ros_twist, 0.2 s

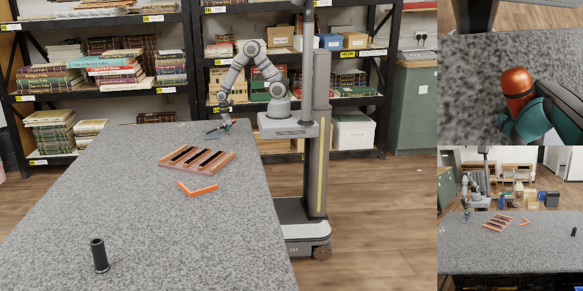R 365 -84 21, 23 -48 -85, -42 74 -53, 0, tips 12 28 101, 17 35 103, 4 36 101. Base. Camera 358 2042 743, 3 -93 -36, -100 -1 -6

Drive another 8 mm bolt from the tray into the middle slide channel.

twist: {linear: {x: -0.007, y: 0.017, z: -0.007}, angular: {x: 0.43, y: 0.09, z: -0.16}}
gripper: {position: 0.000}
thumb: {thumb_x: 0.000, thumb_y: 0.000, thumb_z: 0.000}
index: {index_x: 0.000, index_y: 0.000, index_z: 0.000}
middle: {middle_x: 0.000, middle_y: 0.000, middle_z: 0.000}
cmd_vel: {linear: {x: 0.000, y: 0.000}, angular: {z: 0.00}}
